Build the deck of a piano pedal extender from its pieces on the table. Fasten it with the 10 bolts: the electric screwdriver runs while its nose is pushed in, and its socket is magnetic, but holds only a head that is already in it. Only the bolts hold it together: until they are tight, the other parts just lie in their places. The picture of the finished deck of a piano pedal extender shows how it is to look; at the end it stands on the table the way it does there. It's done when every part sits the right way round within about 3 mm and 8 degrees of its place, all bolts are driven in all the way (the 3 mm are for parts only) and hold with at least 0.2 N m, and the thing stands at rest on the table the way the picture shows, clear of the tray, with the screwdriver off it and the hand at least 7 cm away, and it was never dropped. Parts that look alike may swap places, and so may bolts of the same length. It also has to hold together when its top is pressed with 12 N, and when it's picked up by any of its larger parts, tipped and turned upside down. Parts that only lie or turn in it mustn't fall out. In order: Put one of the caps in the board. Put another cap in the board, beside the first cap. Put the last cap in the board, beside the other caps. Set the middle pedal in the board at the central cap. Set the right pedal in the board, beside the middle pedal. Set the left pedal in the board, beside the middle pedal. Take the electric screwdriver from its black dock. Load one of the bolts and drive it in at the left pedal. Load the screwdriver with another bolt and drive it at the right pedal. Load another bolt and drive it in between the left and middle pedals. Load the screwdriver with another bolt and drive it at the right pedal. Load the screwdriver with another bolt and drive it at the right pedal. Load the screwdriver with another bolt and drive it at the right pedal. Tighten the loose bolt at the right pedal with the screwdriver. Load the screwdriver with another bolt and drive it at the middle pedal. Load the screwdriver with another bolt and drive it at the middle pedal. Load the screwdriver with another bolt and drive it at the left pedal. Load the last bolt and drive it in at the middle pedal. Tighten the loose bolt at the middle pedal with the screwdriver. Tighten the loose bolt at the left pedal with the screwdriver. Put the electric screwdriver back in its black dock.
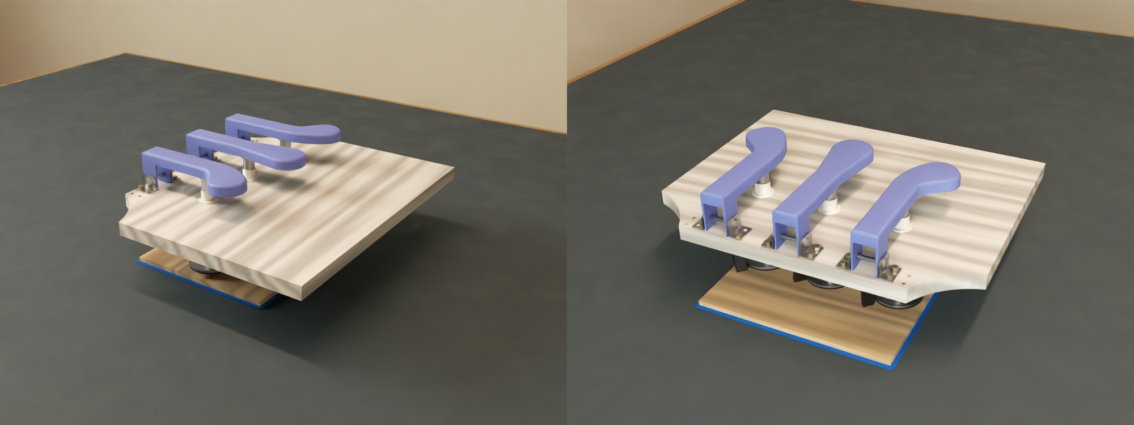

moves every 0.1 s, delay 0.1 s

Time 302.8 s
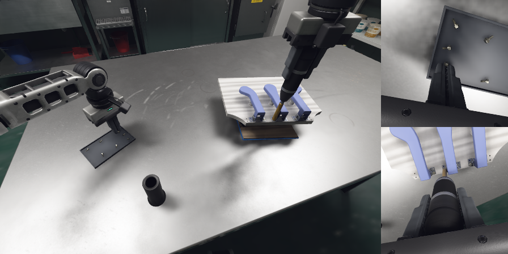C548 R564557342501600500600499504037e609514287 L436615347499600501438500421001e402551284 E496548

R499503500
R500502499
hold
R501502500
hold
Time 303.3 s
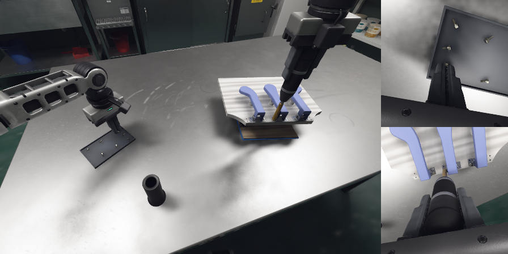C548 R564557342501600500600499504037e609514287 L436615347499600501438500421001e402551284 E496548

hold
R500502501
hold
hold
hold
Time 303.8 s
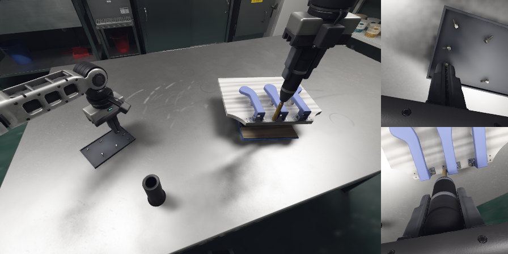C548 R564557342501600499600499504037e609514287 L436615347499600501438500421001e402551284 E496548

hold
hold
hold
hold
hold
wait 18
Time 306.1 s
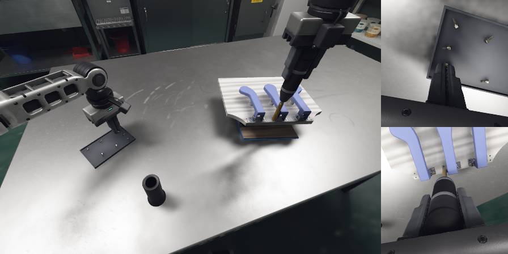C548 R564557342501600499600499504037e609514287 L436615347499600501438500421001e402551284 E496548

hold
hold
hold
hold
hold
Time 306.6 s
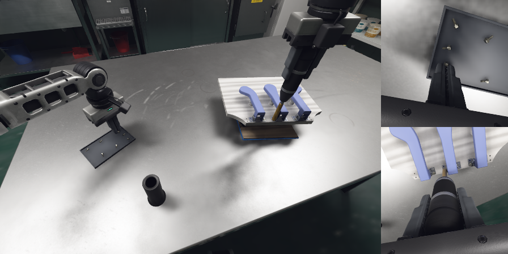C548 R564557342501600499600499504037e609514287 L436615347499600501438500421001e402551284 E496548

hold
hold
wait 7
R500502499501500500500 L500499500
R498500497503500499500 L501492500500500499500
R495499493506500497500 L505485500500499497500
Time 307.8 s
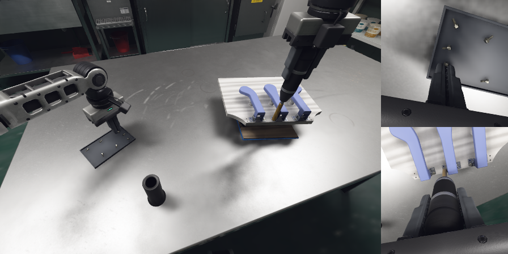C548 R564557341501600500600499504037e609514287 L436615347499600500438500421001e402551284 E496548

R492500486511500494500e508495489 L516484498500495491500e495495498
R490502481515500492500 L528486495500491484500
R490503479517500492500 L540485493499488476500
R490504481516500492500 L549485492498485471500
R492503484513500494500 L553485491496484469500
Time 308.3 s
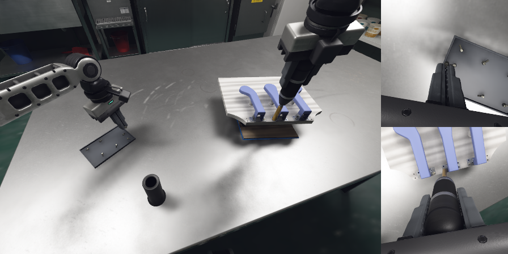C548 R560558334512597521599487503037e613512282 L447606345521598502449512415001e399551282 E496548

R494499488510500495500 L554484490495485468500
R497490494504500498500 L555483489493486467500e499520488
R499479499498500501500 L555481488491487466500
R502472505493500504500 L553480489489488466500
R503468509490500506500 L551480489488490467500
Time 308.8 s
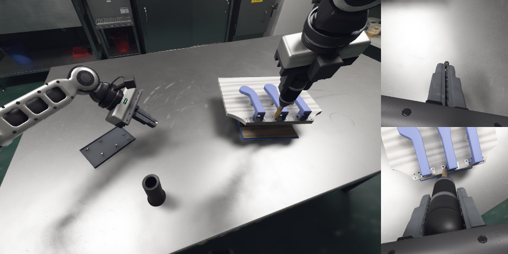C548 R557555329518593533598481501037e613511281 L476598340571570505486521403001e398561276 E496548

R500466511487500507500 L549480489488492469500
R494470511488500506500 L543482491489494472500
R481481508491500504500e480486515 L532486493491496478500
R468491505494500503500 L520491496494497486500
R456497503496500502500 L509496498498499493500
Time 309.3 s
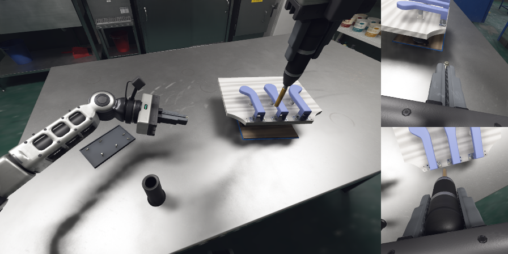C548 R554540333508599513600492503037e607505285 L499588335596526507506502400001e406576271 E496548

R449501503497500502500 L503499499500500498500
R447503503497500502500e463492523 L500500500500500500500
R446502503497500502500
R446501503497500502500
R446501503496500502500 L500501499
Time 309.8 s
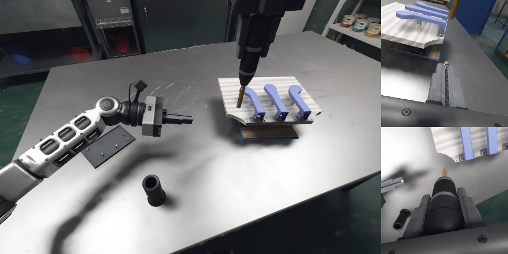C548 R529541335505600506600495504037e588501297 L502587335598520507508500400001e408578270 E496548

R450501503497500502500e457497513
R456501502498500502500
R467500502498500502500
R479500502
R491500501
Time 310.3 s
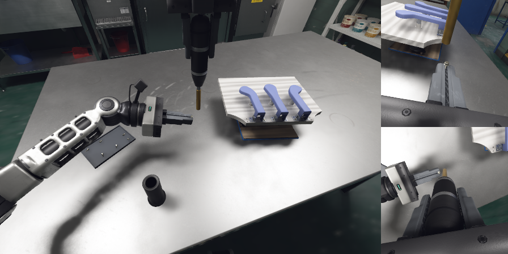C548 R504542337501600500600499504037e567501304 L502587334598521507507500400001e408578270 E496548

hold
hold
hold
hold
hold
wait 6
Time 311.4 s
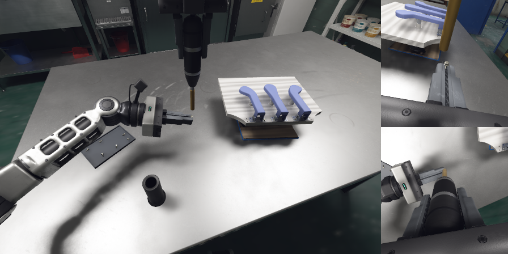C548 R502542337501600500600499504037e564501304 L502587334598521507507500400001e408578270 E496548

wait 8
R500500499
R499504495
R499508492
R500507494
R500504498
R500503500
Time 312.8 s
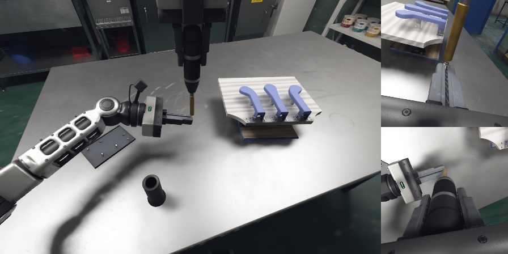C548 R501546335501600500600499504037e566502305 L502587334598521507507500400001e408578270 E496548

R500503500
R500504500
R500506499
R500507499e501500500 L500498500
R500507500
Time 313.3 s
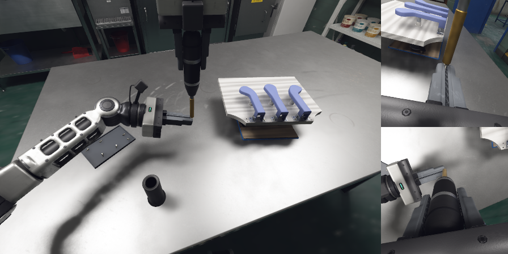C548 R501548335501600500600499504037e566503305 L502588334597522507507500400001e408578270 E496548

R500505500
hold
R500504500
R500503500
R499498500
